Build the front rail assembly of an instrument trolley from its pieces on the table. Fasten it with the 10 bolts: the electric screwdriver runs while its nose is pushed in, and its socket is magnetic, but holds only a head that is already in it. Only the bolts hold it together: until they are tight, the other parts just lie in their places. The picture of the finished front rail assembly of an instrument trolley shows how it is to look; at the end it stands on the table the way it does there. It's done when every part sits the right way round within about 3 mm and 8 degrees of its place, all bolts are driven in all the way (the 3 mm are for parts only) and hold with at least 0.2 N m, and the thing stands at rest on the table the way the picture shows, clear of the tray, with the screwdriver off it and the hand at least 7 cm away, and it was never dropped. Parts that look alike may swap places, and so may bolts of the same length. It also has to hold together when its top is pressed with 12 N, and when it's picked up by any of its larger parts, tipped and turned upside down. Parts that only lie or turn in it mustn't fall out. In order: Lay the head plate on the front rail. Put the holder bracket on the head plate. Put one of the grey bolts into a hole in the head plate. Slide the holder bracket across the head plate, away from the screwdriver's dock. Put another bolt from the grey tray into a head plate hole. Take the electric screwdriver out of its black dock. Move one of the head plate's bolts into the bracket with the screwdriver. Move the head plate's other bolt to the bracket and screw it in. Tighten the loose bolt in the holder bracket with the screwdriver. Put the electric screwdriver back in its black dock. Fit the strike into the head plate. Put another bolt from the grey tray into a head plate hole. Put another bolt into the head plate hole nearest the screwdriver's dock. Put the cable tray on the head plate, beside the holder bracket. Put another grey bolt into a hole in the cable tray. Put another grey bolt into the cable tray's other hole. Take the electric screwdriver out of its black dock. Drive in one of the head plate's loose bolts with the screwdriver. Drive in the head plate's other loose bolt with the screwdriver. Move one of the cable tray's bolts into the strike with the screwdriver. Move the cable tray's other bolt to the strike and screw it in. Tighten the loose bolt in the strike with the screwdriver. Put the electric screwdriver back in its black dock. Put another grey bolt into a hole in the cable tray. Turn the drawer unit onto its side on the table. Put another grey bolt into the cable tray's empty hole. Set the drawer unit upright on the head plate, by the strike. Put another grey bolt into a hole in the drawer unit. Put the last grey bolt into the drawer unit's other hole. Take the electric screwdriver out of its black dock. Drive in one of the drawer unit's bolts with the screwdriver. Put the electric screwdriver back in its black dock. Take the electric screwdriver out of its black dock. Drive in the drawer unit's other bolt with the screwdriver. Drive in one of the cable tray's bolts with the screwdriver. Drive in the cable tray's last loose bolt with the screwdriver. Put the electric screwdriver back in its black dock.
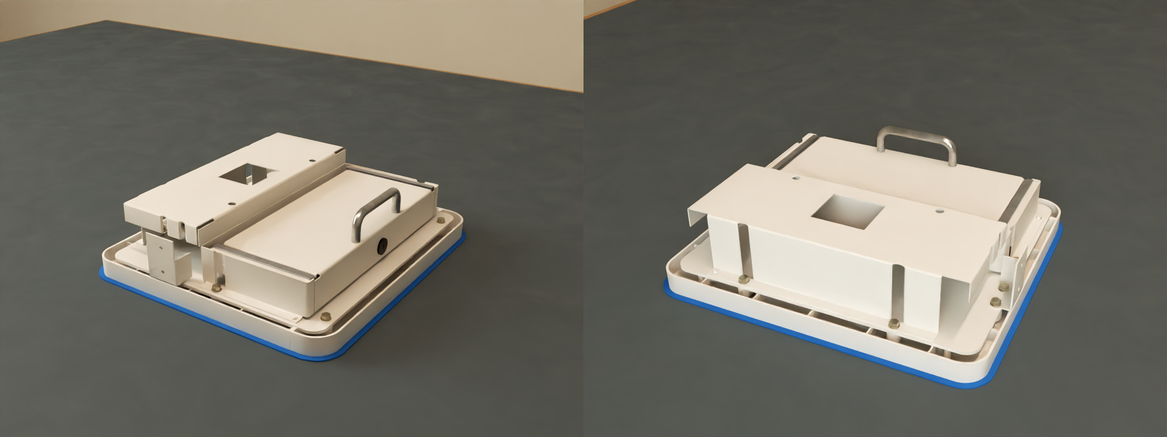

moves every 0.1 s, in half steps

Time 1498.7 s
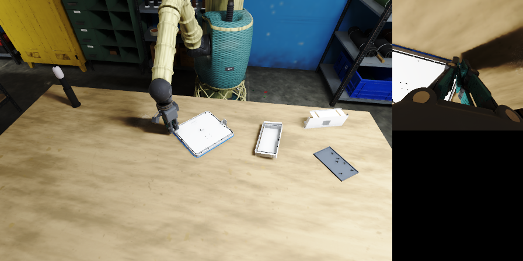C547 R476679417511599509440499580006e482565517

hold
hold
R500500502
hold
hold
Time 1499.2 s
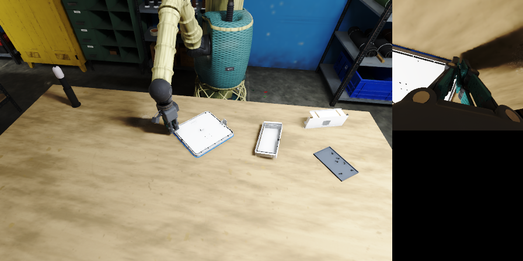C547 R476680417511599509440499580006e481565517

hold
R500500500
hold
R500502500
hold
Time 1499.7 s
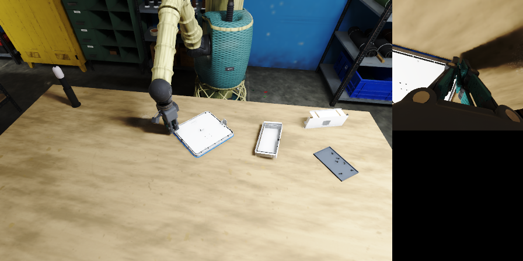C547 R476680417511599509440499580006e481565517

hold
R502500500
hold
hold
hold
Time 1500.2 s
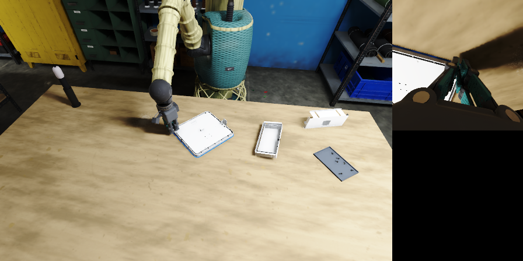C547 R476680417511599509440499580006e482565517

hold
hold
hold
hold
hold
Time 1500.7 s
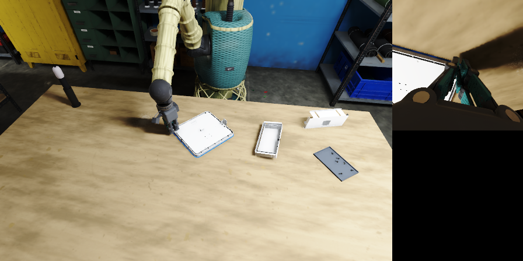C547 R476680417511599509440499580006e482565517

hold
hold
hold
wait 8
R500498500500500498514
R500498500500500498504
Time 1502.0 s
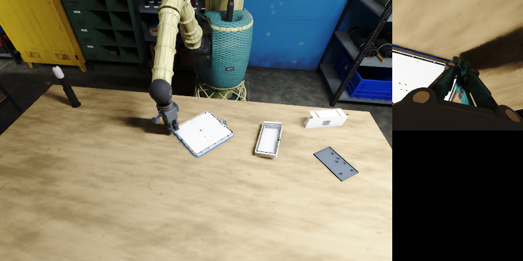C547 R476680417511599509440499580013e481565517

R500500500
hold
hold
hold
hold
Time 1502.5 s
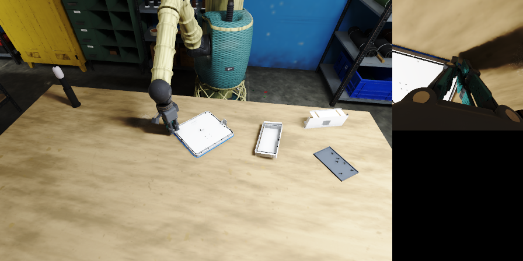C547 R476680417512599509440500580010e481565517

hold
hold
hold
hold
hold
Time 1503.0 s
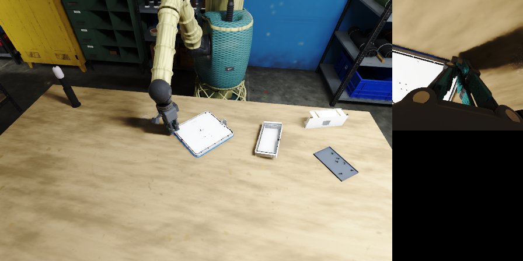C547 R476680417512599509440500580010e481565517

hold
hold
hold
hold
hold
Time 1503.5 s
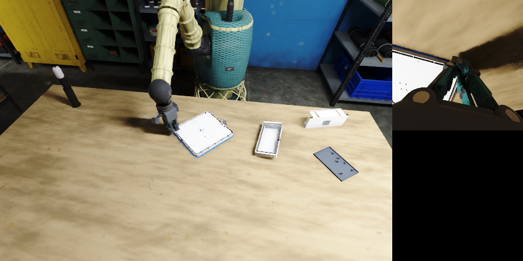C547 R476680417512599509440500580010e481565517

hold
hold
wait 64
R500490500
R500480500
R500466500
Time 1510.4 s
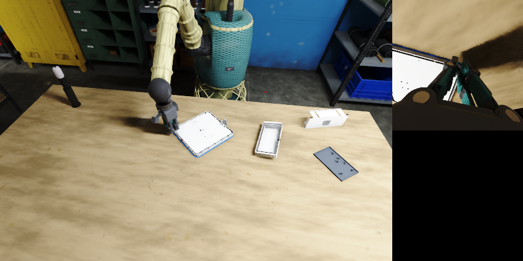C547 R476678417512599509440500580010e481565518

R498458498
R498462498
R498472498
R500486500
R500494500
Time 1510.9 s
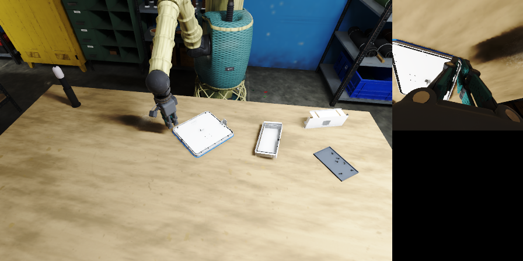C547 R475670416512599509440500580010e481563520

hold
hold
hold
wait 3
R504500498 B500500505
R524500491500498502500 B500500519
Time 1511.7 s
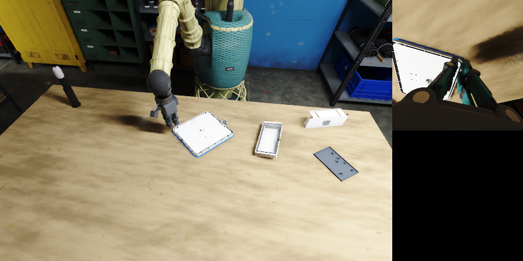C547 R478670415512599509439500579010e482563520

R559500479500492502500 B500500536
R587498472500488502500 B500500548
R581500480500490500500 B500500551
R548498492500494500500 B500500544
R496500502500500500500 B500500529
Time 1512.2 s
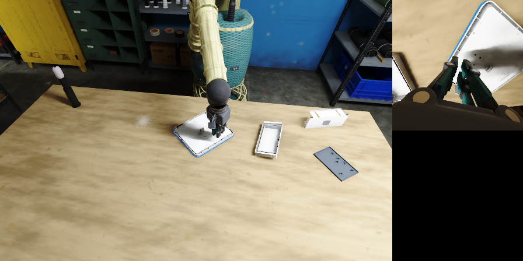C547 R530670403508599512422499562010e509565506

R442500509500508498500 B502500512
R411500514500512498500 B510500502
R421500512500510498500 B522500500
R456502506500506500500 B535500500
R480502501 B546500500
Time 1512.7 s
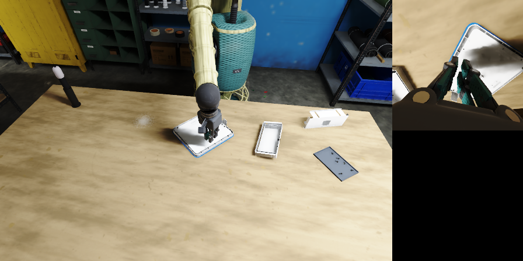C547 R520670394509599511426500567010e506563499

R488500499 B554500500
B559500500
B561500500
B561500501
R502498500 B557500501
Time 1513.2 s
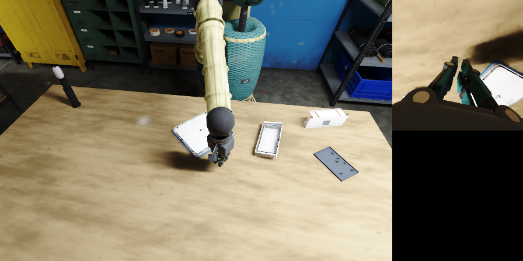C547 R529670363509599511426499567010e514563469

R504498500 B550500501
B541500501
B529500501
B515500500
R494496506 B505500494
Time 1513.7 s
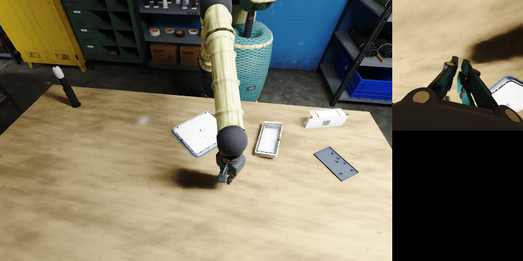C547 R534670348509599511426499567010e521563451

R471496511498504500500 B500500480
R437498515500510500500 B499500463
R409500524500512498500 B500500450
R415500528500512498500 B500500444
R443498521500508500500 B499500447
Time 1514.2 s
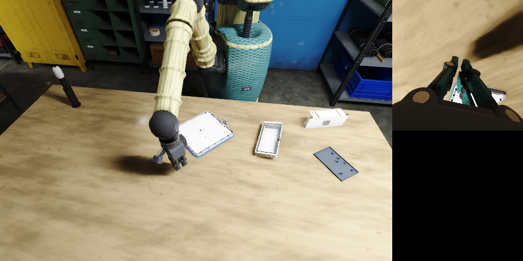C547 R482670364512599508445500583010e497561464

R486496507 B499500457
R533500488500496502500 B500500473
R570502465500490502500
R586500458502488502500
R574498467500490502500e531510475
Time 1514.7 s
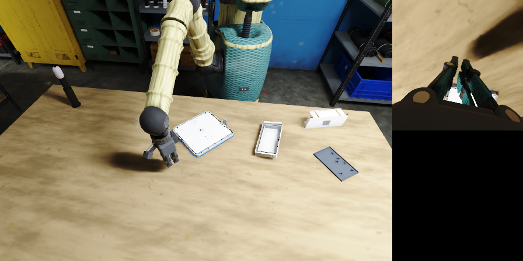C547 R481670364511599509445499584010e494562468

R543498482500494500500
R520500491500496498500
hold
R504498498
hold
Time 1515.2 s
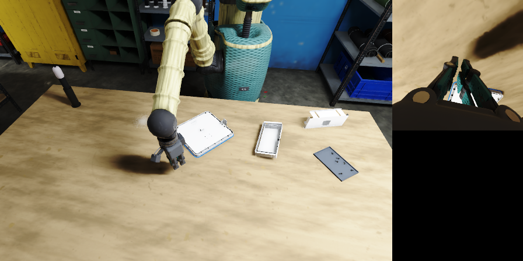C547 R486670362512599509443499582010e496563466

hold
R500500502
R500498500
hold
R502500500
hold
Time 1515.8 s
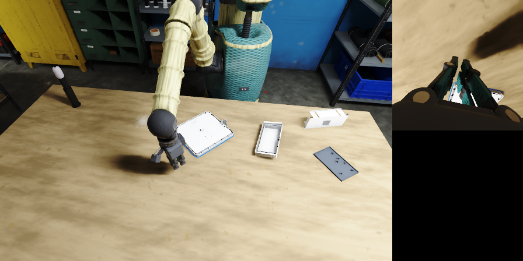C547 R486670362512599509443500582010e496563466

hold
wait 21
R506498502
R520494507496500502500
R539490514490498504505
R563482523484496505500
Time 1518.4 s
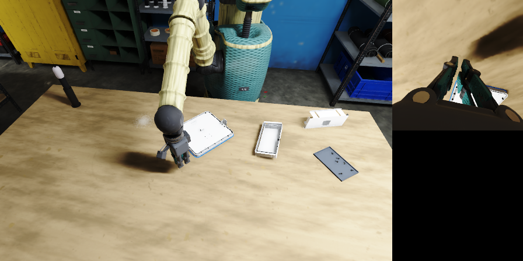C547 R492669364510599504442503581016e498560469

R579478528482496505504
R587478532480496505500
R590482534478496503500
R594488538478494501500
R598492539480492499503
